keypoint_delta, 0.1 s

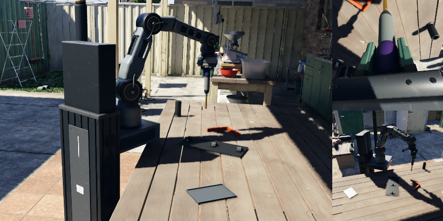R 227 254 1791, 8 98 20, -95 1 30, 35. Base. Camera 571, 1 25 97, 100 -3 0

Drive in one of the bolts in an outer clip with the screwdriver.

R521505451468501505535499487 B500500500
